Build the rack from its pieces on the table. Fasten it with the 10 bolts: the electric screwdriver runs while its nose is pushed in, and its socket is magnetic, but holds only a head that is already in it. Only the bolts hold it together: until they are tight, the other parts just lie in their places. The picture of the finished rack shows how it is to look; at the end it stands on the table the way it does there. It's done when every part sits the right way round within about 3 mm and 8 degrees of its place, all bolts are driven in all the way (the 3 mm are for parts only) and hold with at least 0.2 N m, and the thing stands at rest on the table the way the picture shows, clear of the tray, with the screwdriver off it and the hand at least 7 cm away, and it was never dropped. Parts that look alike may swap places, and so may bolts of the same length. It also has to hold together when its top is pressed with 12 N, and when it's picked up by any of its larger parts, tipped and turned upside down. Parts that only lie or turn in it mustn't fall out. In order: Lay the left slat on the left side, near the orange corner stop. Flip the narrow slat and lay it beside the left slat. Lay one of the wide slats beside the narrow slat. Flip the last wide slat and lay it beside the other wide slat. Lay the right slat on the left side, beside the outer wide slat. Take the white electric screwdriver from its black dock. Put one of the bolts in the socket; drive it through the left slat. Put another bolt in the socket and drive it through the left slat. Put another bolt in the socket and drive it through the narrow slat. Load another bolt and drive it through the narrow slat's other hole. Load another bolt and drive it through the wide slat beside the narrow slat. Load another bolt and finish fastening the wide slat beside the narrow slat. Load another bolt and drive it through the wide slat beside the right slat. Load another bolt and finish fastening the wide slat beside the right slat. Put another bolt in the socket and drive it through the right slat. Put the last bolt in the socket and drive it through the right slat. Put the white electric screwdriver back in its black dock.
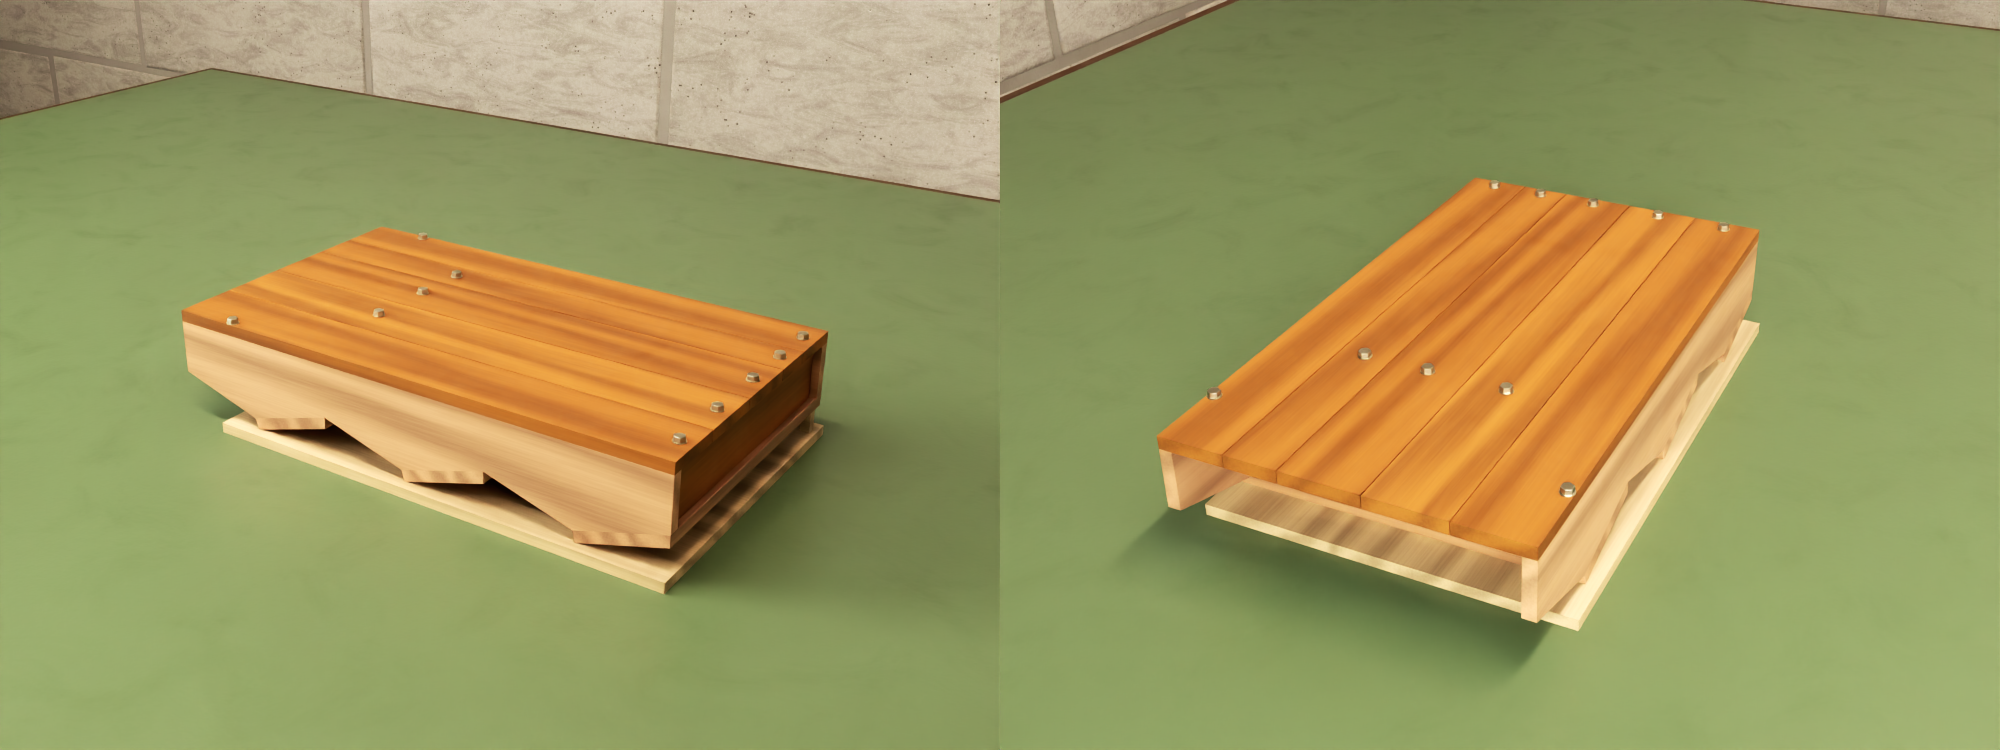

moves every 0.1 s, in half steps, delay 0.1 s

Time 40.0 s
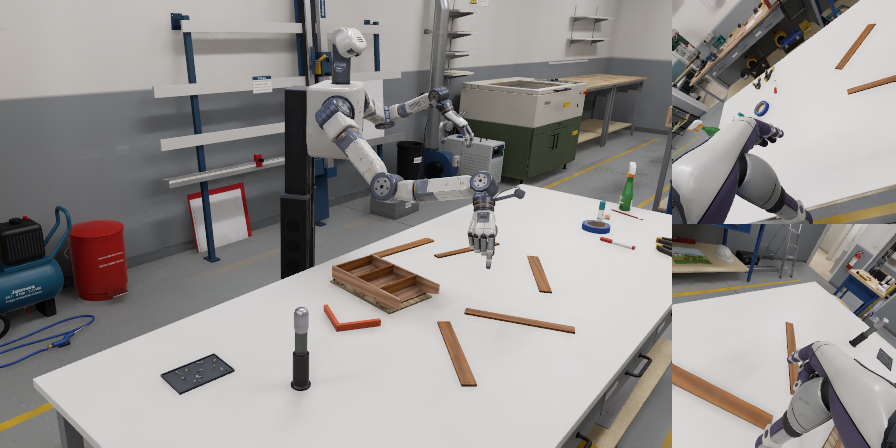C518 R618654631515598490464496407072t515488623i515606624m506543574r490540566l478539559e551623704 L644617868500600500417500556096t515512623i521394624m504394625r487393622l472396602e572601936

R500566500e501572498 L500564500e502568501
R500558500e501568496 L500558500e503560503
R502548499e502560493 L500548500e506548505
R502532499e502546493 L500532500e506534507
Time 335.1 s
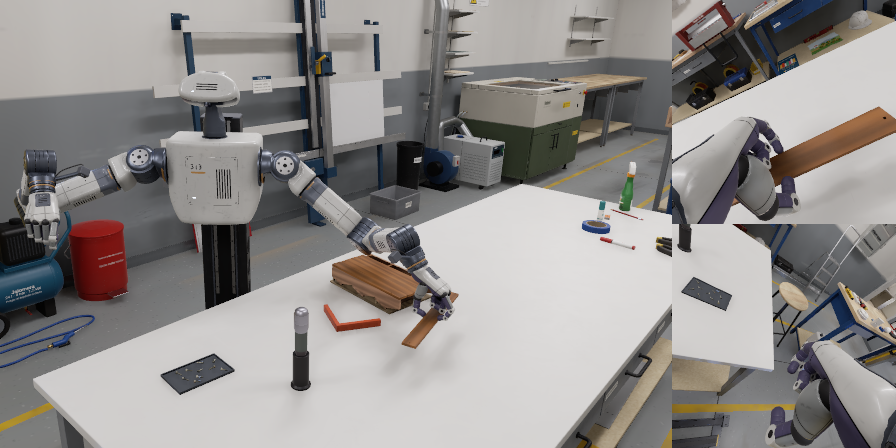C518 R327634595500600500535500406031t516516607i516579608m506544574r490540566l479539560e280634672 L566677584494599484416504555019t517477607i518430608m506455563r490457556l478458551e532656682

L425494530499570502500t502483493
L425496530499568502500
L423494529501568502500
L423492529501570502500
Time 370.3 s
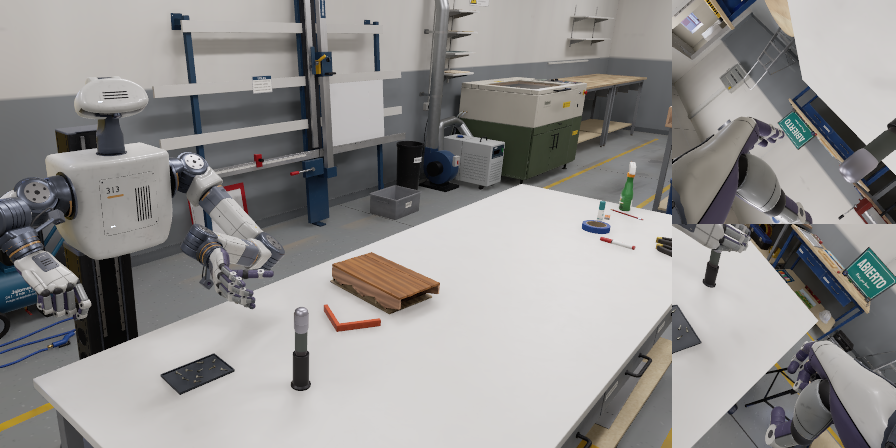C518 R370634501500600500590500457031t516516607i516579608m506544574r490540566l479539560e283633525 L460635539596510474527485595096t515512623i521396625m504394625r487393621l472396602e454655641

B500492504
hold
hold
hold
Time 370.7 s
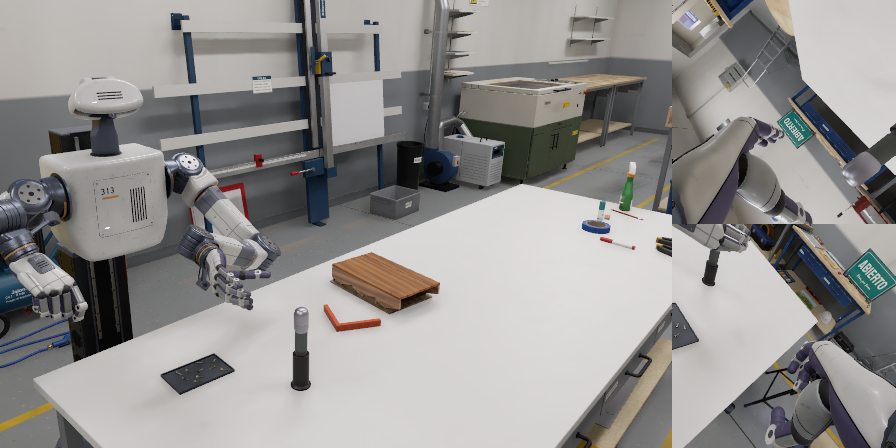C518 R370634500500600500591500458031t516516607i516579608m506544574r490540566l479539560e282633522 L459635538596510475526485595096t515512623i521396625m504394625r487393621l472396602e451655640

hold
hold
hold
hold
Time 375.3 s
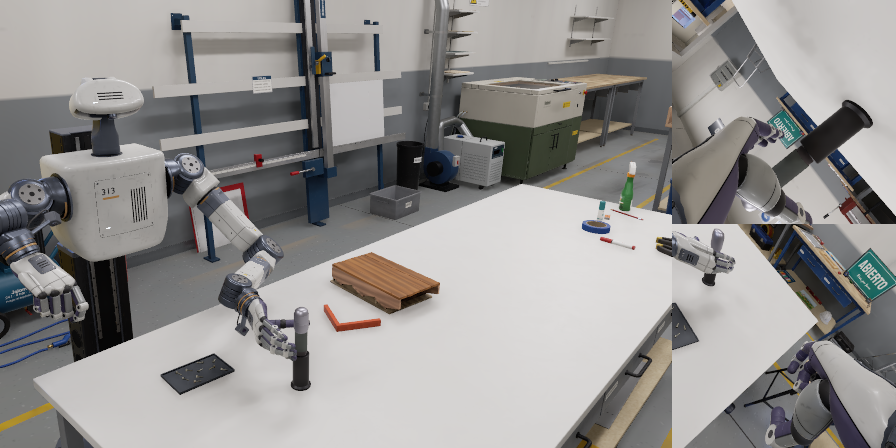C518 R370634500500600500591500458031t516516607i516579608m506544574r490540566l479539560e282634522 L484667541597510476525485596096t515512623i521396625m504394625r487393621l472396602e453663656

L546500495
L540500495
L532500495
L524502497
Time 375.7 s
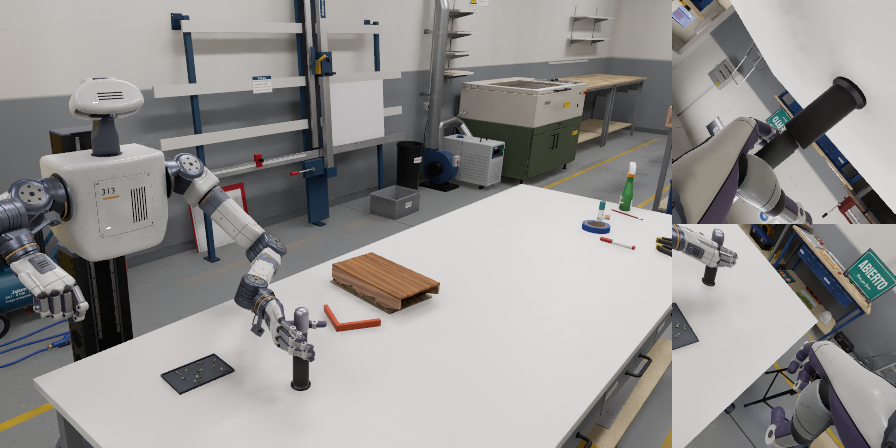C518 R370634500500600500591500458031t516516607i516579608m506544574r490540566l479539560e282634522 L493667540597510476525485596096t515512623i521396625m504394625r487393621l472396602e455660656

L518502497
L516502497
L510500497
L506500498
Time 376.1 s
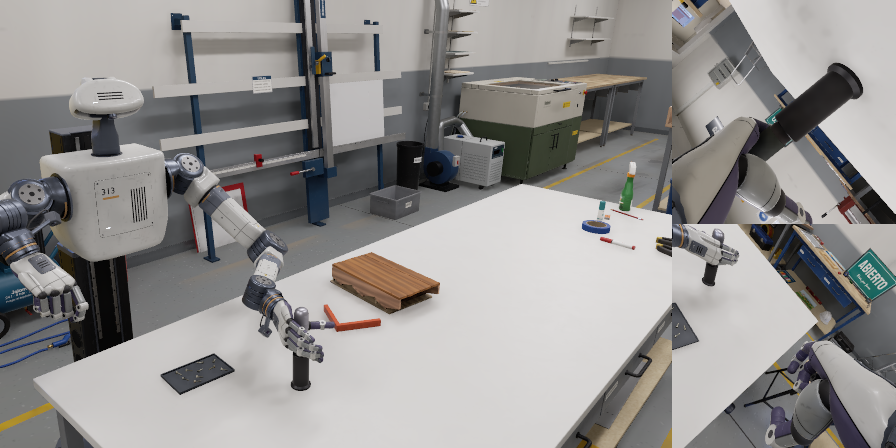C518 R370634500500600500591500458031t516516607i516579608m506544574r490540566l479539560e282634522 L497668540597510476525485596096t515512623i521396625m504394625r487393621l472396602e456659656

L504500499
hold
hold
hold
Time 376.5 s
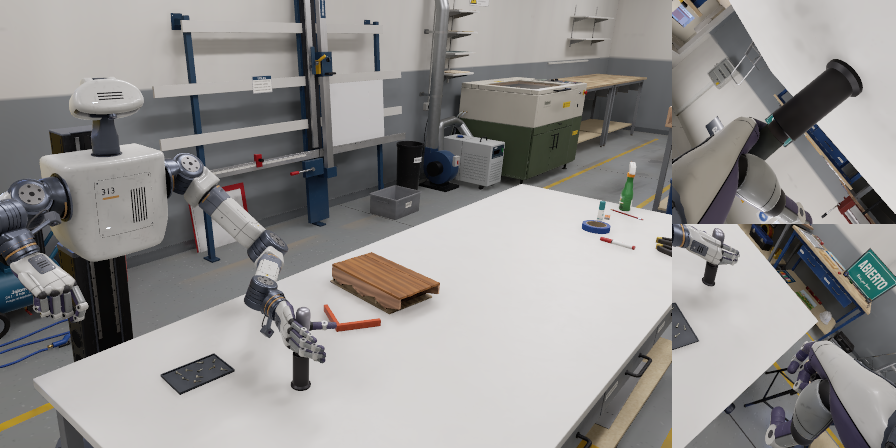C518 R370634500500600500591500458031t516516607i516579608m506544574r490540566l479539560e282634522 L498668539597510476525485596096t515512623i521396625m504394625r487393621l472396602e456659655

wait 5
Lt502495502i500510502m500503501
Lt509476504i500540497m500526498r500514502l500503502
Lt514449498i499562470m501558475r501552491l502530507
Lt516436482i500546443m501557452r502567462l506559493
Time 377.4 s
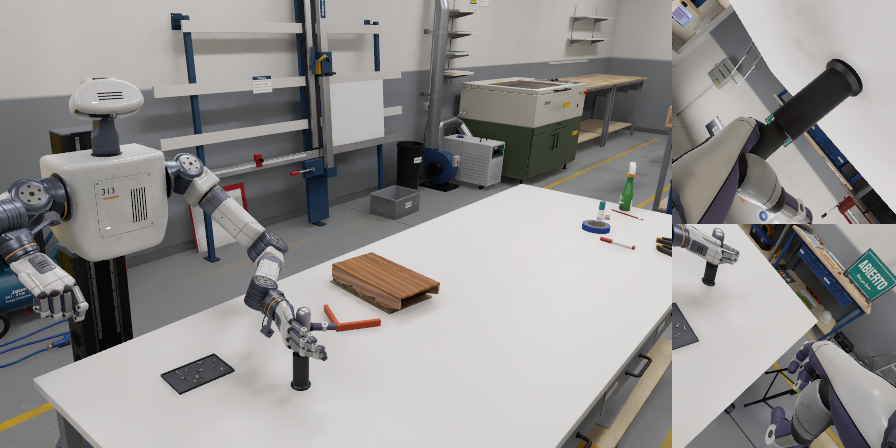C518 R370634500500600500591500458031t516516607i516579608m506544574r490540566l479539560e282634522 L498668539597510476525485596081t518504625i521414629m504403626r487397622l472397603e456659655

Lt509449476i500515448m500533446r503547439l506561461
Lt504476485m500509470r502517454l505532449
Lt502490491i500499490m501501489
Lt501495494i499499492m501500494r500498488l499496484
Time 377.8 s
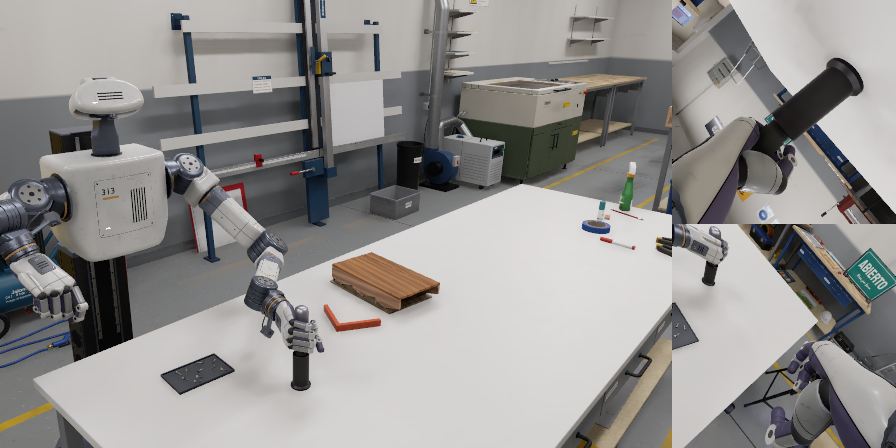C518 R370634499500600500591500458031t516516607i516579608m506544574r490540566l479539560e282634522 L499668539597510477524485596000t533440607i521460573m505461573r490465573l479466572e456659655

Lt500498497i499498491m500500493r500497487l499496484
Lt500498498i499498490m500499492r500497486l499494483
Li500497489m500499491r499496485l499492480
Lt500498499m500498490r499495484l499491479
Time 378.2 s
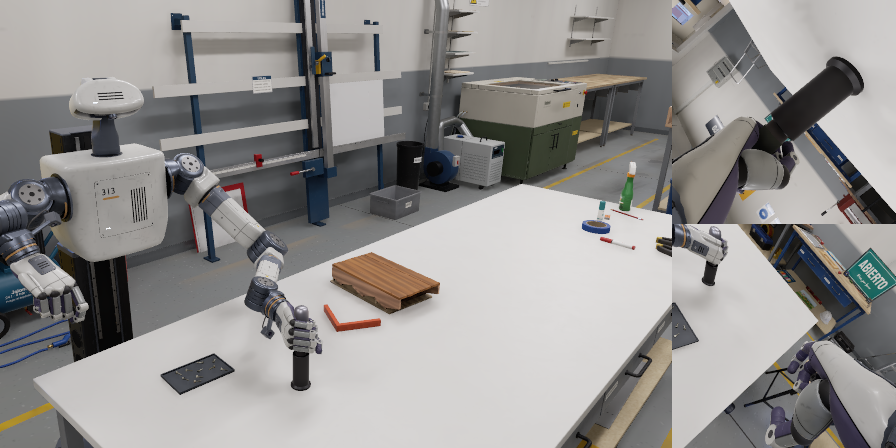C518 R370634499500600500591500458031t516516607i516579608m506544574r490540566l479539560e282634522 L499668539597509477524485596000t534438604i520461571m505462572r491466571l478467570e456659655

Lt500497499i500496489m500498489r499494483
L495496504i500495488m501497489r499493482l499490479
L497490503501502502500i500494488m501496489l499490479
L499484502i500494488m500496488l499490480
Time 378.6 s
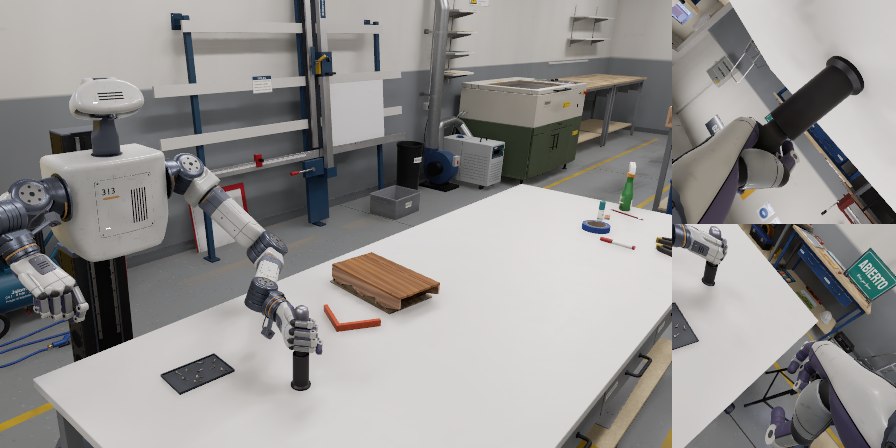C518 R370634499500600500591500458031t516516607i516579608m506544574r490540566l479539560e282634522 L499668539597509478524485596000t535436603i520461570m505463570r491467570l479468569e456659655

L501474502i500494488m500495487r499493481l499490478
L504462499i500494488l499490479
L505452496i500494488m500494487r498493481l499490478
L503444497
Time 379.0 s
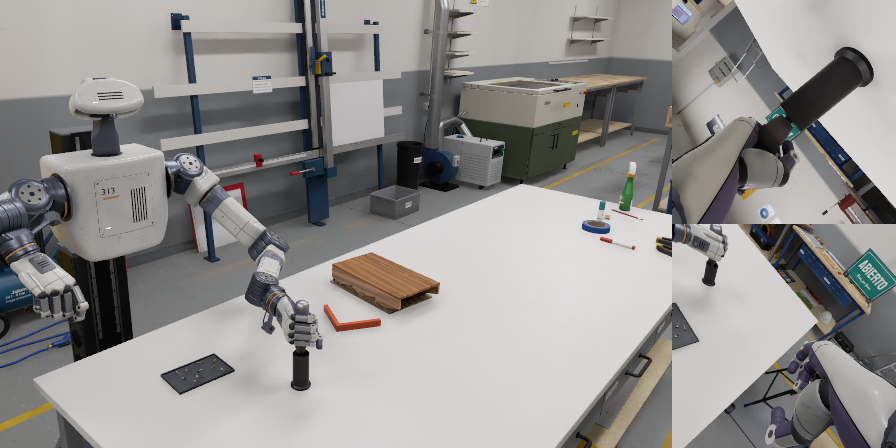C518 R370634500500600500591500458031t516516607i516579608m506544574r490540566l479539560e282634522 L499663539597509477524485596000t535436603i520462569m506463569r491467569l479469568e457657655

L502436499i500494488
L502430499r498492481e523462493
L502428499i500494487r499492480l499489478
L502436499
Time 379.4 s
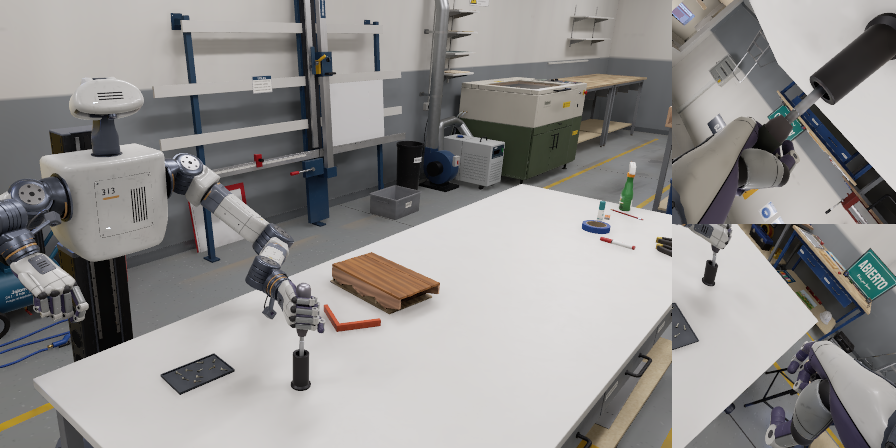C518 R370634500500600500591500458031t516516607i516579608m506544574r490540566l479539560e282633522 L500652539597509477525485596000t535436603i520462569m506464569r490468569l479470568e461652654

L502448499m500494487r499492480l499489478
L501464502r499492479l499489477
L501476502
L499490502
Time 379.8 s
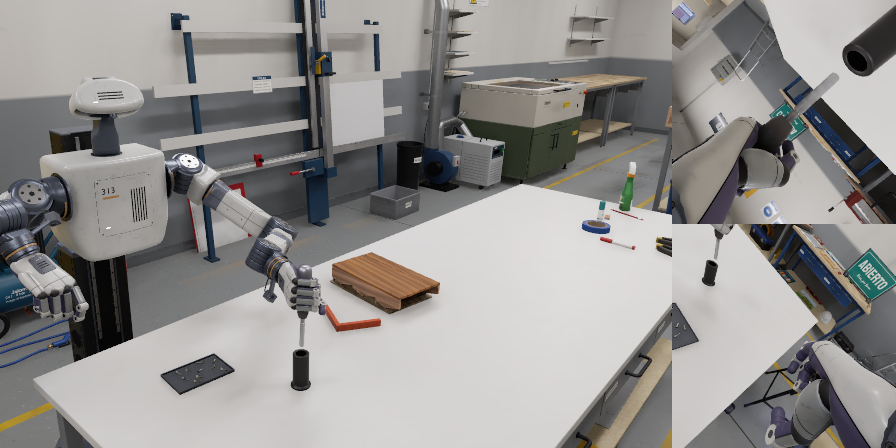C518 R370634499500600500591500458031t516516607i516579608m506544574r490540566l479539560e282633522 L500641539597510477525485596000t535436603i520462568m506464569r491469568l479471567e464646653

hold
Lr499491479
hold
hold
hold
Lm499493488
Li499494488l498487480
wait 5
Ll498487481
hold
hold
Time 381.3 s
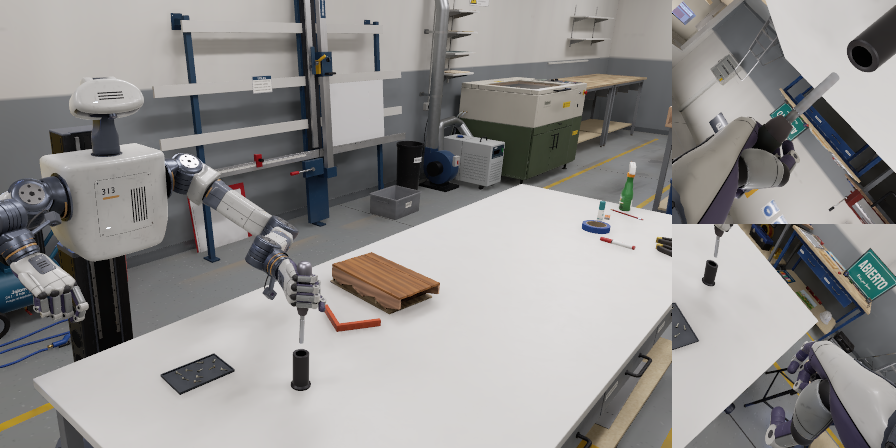C518 R370634499500600500591500458031t516516607i516579608m506544574r490540566l479539560e282633522 L500640539597510477525485596000t535436603i520463568m505464569r491470568l480472566e464646653

hold
Lm499493489
hold
Ll498487482
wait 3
Lm500493489
hold
hold
L497496505
L491488511501502502500i500494488
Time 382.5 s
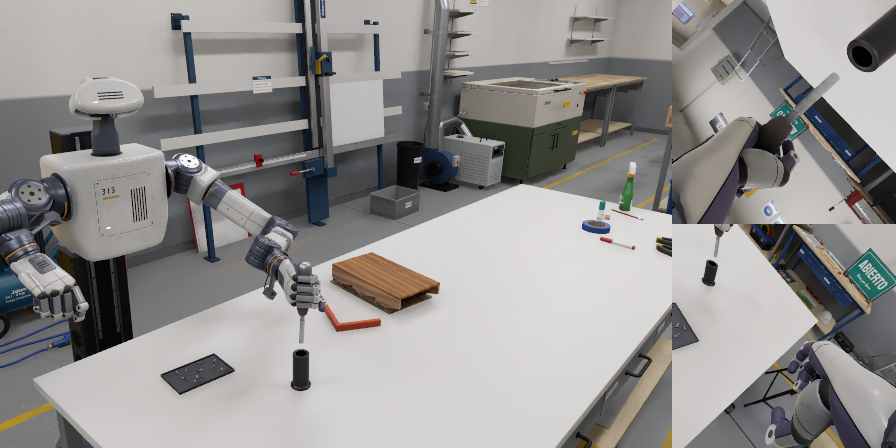C518 R370634499500600500591500458031t516516607i516579608m506544574r490540566l479539560e282633522 L500640539597510477525485596000t535436603i520463568m505464569r491470568l479472566e464646653

L481478522502508501500l497488482
L471464536502514499500
L460452549502518499500
L449440561502522499500
